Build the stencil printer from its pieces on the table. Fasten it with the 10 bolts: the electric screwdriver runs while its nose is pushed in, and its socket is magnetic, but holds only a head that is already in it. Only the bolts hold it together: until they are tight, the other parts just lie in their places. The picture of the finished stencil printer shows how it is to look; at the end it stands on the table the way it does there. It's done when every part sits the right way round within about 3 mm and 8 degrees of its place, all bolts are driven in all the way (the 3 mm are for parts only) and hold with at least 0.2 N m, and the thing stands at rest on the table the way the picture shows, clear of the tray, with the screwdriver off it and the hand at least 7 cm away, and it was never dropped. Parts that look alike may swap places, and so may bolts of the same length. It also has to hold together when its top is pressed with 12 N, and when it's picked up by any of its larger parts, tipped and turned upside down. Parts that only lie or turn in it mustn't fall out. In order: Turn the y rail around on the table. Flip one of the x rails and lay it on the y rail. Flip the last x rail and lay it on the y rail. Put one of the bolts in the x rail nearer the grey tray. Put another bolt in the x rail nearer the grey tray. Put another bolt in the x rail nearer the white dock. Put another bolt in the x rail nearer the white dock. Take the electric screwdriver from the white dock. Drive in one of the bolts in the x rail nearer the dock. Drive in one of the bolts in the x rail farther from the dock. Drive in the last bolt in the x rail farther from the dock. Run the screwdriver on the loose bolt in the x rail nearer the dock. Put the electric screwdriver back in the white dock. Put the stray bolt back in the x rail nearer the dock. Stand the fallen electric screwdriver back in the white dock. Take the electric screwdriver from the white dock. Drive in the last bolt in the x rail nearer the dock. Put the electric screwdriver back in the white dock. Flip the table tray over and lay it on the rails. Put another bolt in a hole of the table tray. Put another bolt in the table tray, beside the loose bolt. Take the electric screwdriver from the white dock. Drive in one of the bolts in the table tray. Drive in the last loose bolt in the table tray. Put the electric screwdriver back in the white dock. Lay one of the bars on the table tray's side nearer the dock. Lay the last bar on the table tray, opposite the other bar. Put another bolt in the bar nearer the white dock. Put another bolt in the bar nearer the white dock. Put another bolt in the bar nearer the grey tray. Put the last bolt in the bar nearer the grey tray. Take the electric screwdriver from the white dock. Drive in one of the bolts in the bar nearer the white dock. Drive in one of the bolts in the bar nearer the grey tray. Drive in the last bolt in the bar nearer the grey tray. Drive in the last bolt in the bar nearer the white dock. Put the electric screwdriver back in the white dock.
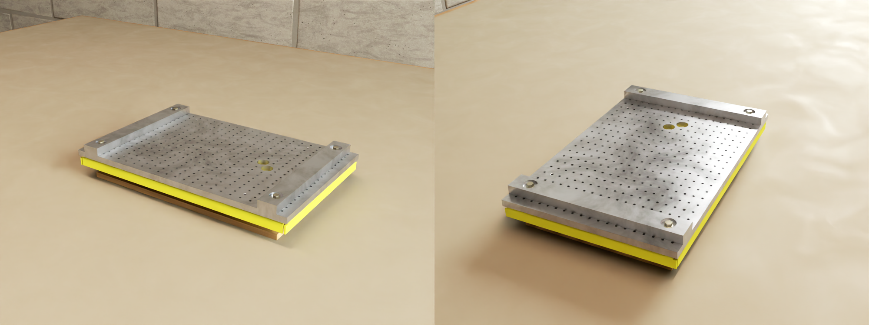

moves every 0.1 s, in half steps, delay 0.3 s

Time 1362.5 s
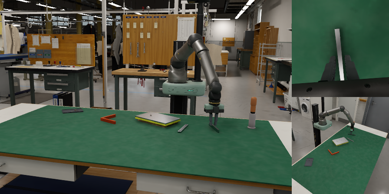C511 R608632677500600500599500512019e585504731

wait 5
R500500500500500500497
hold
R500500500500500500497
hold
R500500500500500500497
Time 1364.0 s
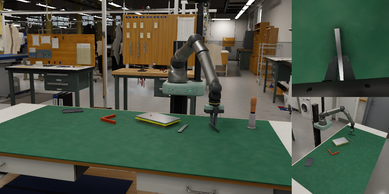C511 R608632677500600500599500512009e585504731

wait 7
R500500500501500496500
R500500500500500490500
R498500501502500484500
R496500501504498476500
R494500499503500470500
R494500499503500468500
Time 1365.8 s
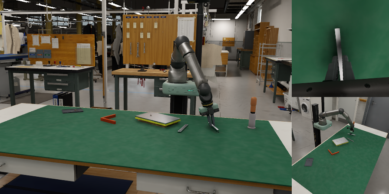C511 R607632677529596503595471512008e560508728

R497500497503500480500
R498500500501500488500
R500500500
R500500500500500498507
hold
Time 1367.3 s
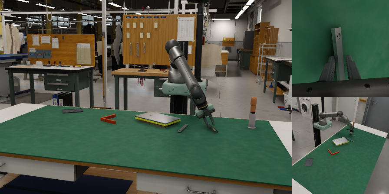C511 R605633677541591505590459511023e550513727

R496504499497500530500
R498504501498500526500
R496502499497500522500
R497500497498500516503
R497500497498500510500
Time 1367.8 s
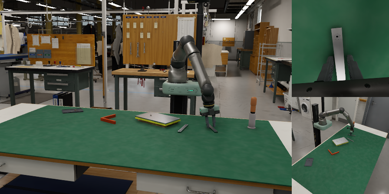C511 R605634677513599502598487512028e573506728

R498502500499500504497
hold
hold
hold
hold
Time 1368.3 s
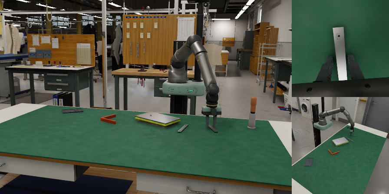C511 R604635676500600500599500512028e583506730

hold
R500500500500500500503
hold
R500500500500500500497
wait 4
R500500500500500500493
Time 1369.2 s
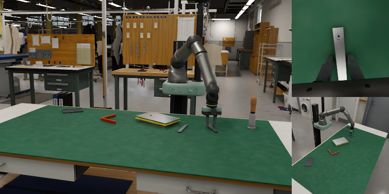C511 R604635677500600500599500512031e583506730

hold
R500500500500500500493
hold
R500500500500500500493
hold
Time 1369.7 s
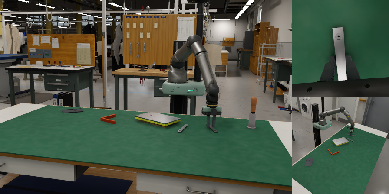C511 R604635677500600500599500512021e583506730

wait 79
R500498500
R498494501
R495482503500504500500
R491472504500508500500
R482460506500512500500
R473452508500516500500
R462450512500522500500
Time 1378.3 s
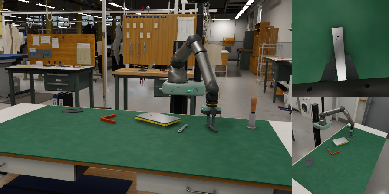C511 R604633677500600500599500511019e582504731

R449452517502526500500
R436458520502530500500
R429468520500532500500
R423482521500532500500
R416492523502532500500
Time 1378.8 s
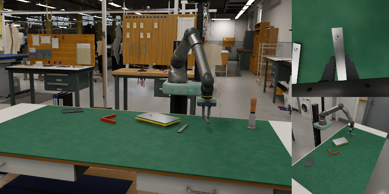C511 R595621680500600500600500493019e578493736

R414498523500532500500
R414500523500532500500
R416500523500532500500
R420502524500530500500
R429508524500526500500
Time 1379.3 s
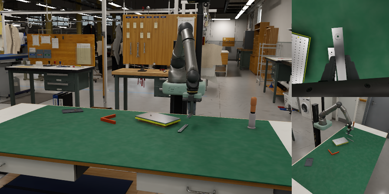C511 R573616686500600500593500462019e568485741

R440514519500522500500
R454518514502516500500
R465520510500512502500
R478522505500508502500
R489522504
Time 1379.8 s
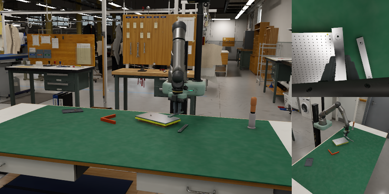C511 R552618693501600500579500439019e558484743

R496516499
R500510500
hold
R500502500
hold
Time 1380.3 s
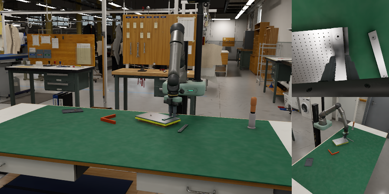C511 R546623694500600500575500434019e555487740

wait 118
R500500500
R500504500
R499506498500502498500
R499504498
R500502500
R500502500
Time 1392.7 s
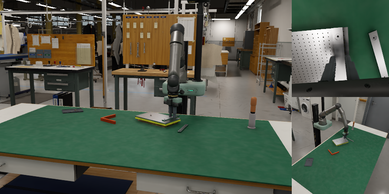C511 R546624694500600500575500434019e555488740

hold
hold
hold
hold
hold
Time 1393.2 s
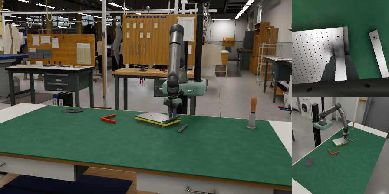C511 R546625694501600501575500433019e554489739

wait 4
R500502500
R500504500
R500506500
R500506500
hold
R500502500500500500500
hold
hold
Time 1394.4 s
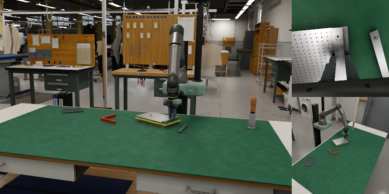C511 R546626694500600500575500434019e554489739

hold
hold
hold
hold
hold
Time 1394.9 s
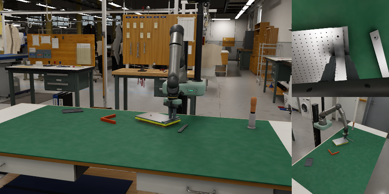C511 R546627694500600500575500434019e554490739

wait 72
R500502500500500500514
R500502500500500500513
hold
hold
R500496500
R500488500
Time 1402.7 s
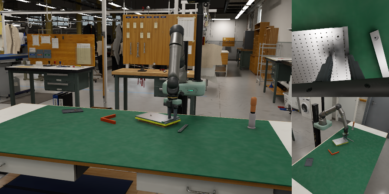C511 R546627694500600500575500434032e555490738

R500476502e492484515
R500462502
R498454500
R500460498
R500474500
hold
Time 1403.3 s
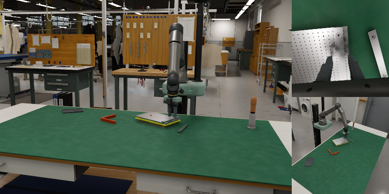C511 R546622694500600500575500434032e554486742

hold
R500500500
hold
hold
hold
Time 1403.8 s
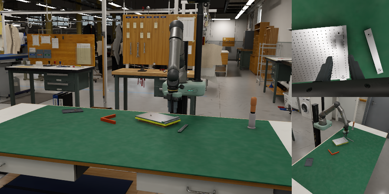C511 R546615694500600500575500434032e554482745

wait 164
R505500495500498500500
R511502490500496500500
R519502482500492500500
R526504475500486500504
R536508467500482500500
R542510461500478500500
R543518459500476500500
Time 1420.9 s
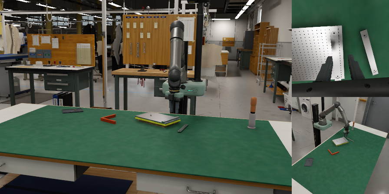C511 R549616691500600500578500437032e555483744

R541526458500478500500
R533532463500482502500
R525534471500486502500
R517532481500490500503
R507530489
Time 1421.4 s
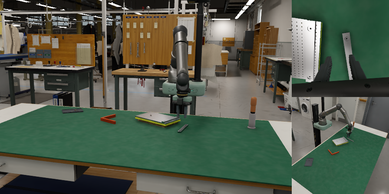C511 R560621680500600501589500455036e560491737

R501522496498500500495
R500516500
hold
R500502500
hold
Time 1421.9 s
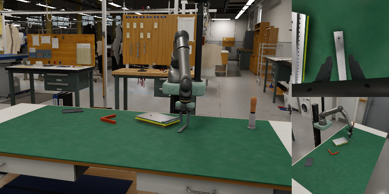C511 R563628676500600500592500460033e562499732

R500500500
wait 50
R499504498
R497510495500498500497
R497516493500498500507
R498518491
R497518493
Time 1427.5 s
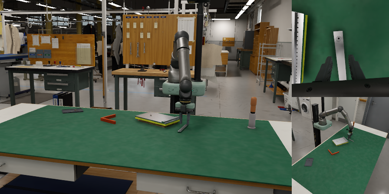C511 R563629676500600500592500460033e562499732

R499518498
R500512498
R500506498
hold
hold
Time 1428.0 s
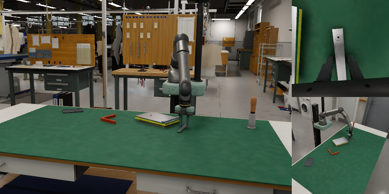C511 R562635674500600500592500461030e562504730

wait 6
R500500500500500500493
hold
R500500500500500500493
hold
R500500500500500500493
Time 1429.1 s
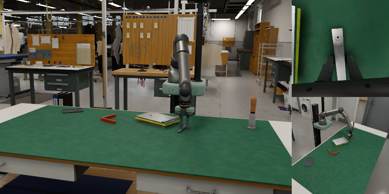C511 R563635674500600500592500461023e562504729

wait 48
R498498500
R498494500
R496484501500502500500
R492472506
R486460515500504500500
R480450522500506500500
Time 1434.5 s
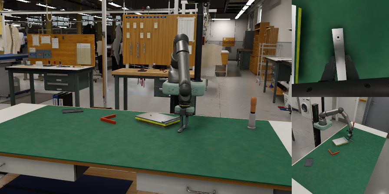C511 R562635674500600500592500461019e561504730

R470448530502506500500
R462452540502508500500
R451460550500510500500
R441470558500510498500
R436482563500510498500
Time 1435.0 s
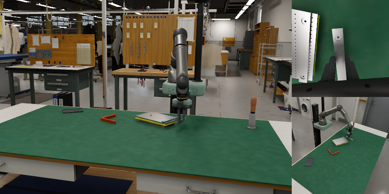C511 R557623679500600500590500457019e559494735

R433492566502510500500
R433498568502510500500
R431500566500510500500
R431500566500510500500
R433500568502510500500
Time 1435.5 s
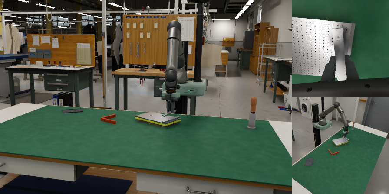C511 R541616695500600500586500448019e550482745

R432500570502510500500
R432500570500510500500
R437504565500508500500
R446510555500506500500
R457516543502506500500
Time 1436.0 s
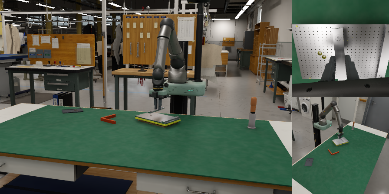C511 R522616714500600501580500440019e538478754

R466520533502506500500
R479522520
R489524510
R495518503
R498512501
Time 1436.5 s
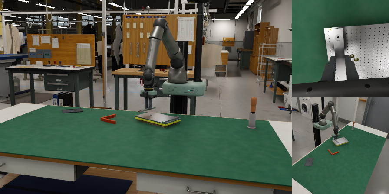C511 R508620728500600501576500435019e528478759

R498506501
hold
R500500500
hold
hold
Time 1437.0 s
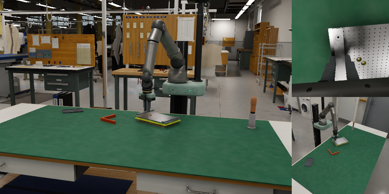C511 R506624730500600501576501435019e525481758

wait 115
R500502500498500500500
hold
R498504501500502500500
R500504502500502500500
R500504500
hold
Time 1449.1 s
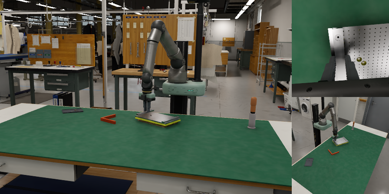C511 R506624730501600500576500435019e524481758

R500502500
hold
hold
hold
hold
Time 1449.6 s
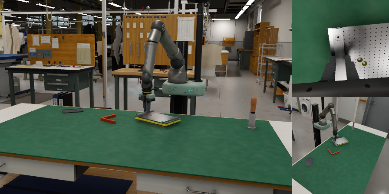C511 R506625730501600500575500434019e524482758

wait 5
R500502500
R500504500
R500504500
R500504500
R500504500
R500504500
hold
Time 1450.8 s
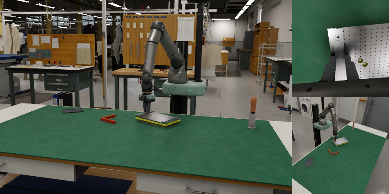C511 R506626730500600500575500434019e524483757

R500502500
hold
hold
hold
hold
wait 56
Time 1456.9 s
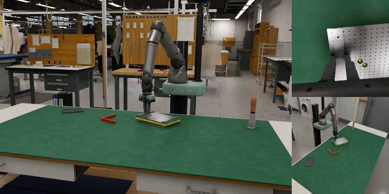C511 R506627730500600500575500434019e524483757

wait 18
R500500500500500500515
R500500500500500500513
hold
hold
hold
hold
hold
hold
R500496500
R500488500
R500474500
R500458500
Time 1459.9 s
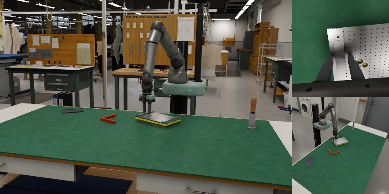C511 R506627730500600500575500434032e524483757

R500454500
R500464500
R500478500
R500492502
hold
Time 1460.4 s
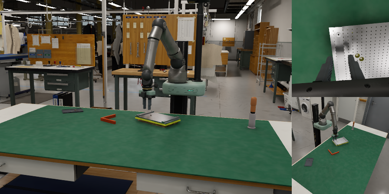C511 R506618730500600500575500434032e527477761

R500500500
hold
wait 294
B500497500
B500489500
B500477500
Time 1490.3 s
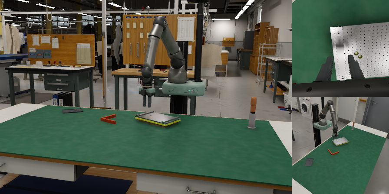C511 R506616730500600500575500434032e528475763

B500465500
B500455500
B500448500
B500442501
B500438501
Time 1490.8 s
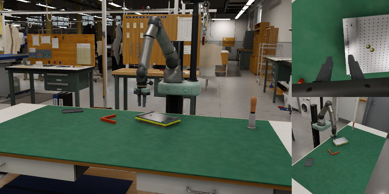C511 R495616733500600500575500434032e519475765

B500437500
B500439500
B500442500
B500448501
B500456501
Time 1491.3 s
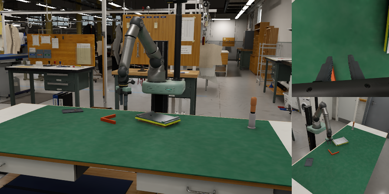C511 R462616741500600500575500434032e487475773

B500466500
B500477500
B500489500
hold
hold
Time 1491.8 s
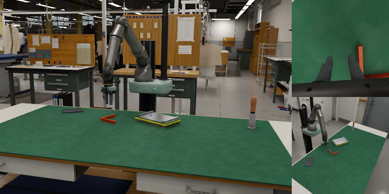C511 R438616747501600500575500434032e461475779

hold
hold
hold
hold
hold
hold
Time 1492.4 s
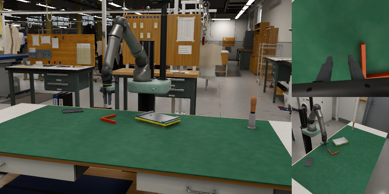C511 R437616747500600500575500434032e458475780

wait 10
R498500501
R495500503499504498500
R489500504497508495500
R482500506496512493500
R475500511493518488503
R470500515491522486500
R463502518492526482495
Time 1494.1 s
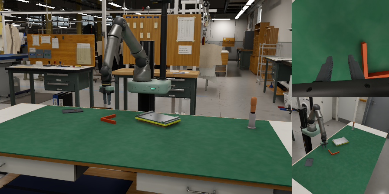C511 R435616748502600499573498432032e456475781

R461504518492528480500
R457502519490528479500
R456500520493528478500
R454500520493530478500
R456500520493530476500
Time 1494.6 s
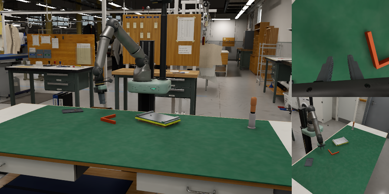C511 R426616752516598490555483418030e441478793

R458498521495528476497
R456500520498528475500
R455502518498526475500
R452502520498526475500
R455500518500526473500
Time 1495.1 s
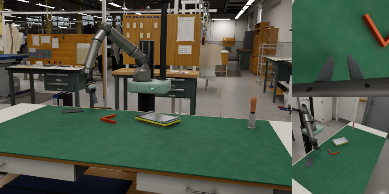C511 R414616758532592478525469408027e427485807

R457500519501526471500
R455500518501524471497
R455500518503524472507
R455502518503524472500
R456502520503522470500
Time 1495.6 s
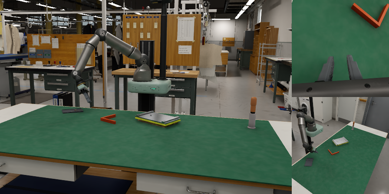C511 R402616763548581467492466406027e417495814

R458502521505520468500
R459504519505520470500
R457504517505520470497
R457506517505518468507
R461514516506514473500
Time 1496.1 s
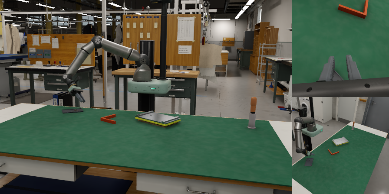C511 R389616768561567458464476410024e409510819

R468524513506512477500
R478530507505510481500
R487534503503508486500
R494534501502504492500
R500532500499502496500
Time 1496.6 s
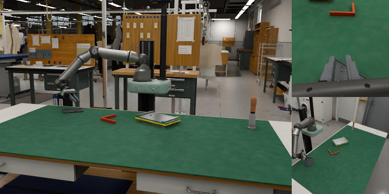C511 R378619773570552451446493416021e403530821

R503526497
R503518497
R500510498
hold
hold
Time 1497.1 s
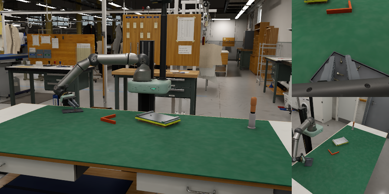C511 R377628773572547448442499418021e402543821

R500500500
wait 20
R500500500500500500497
R502502499500498500507
R505504495500496500490
R508510494502494500495
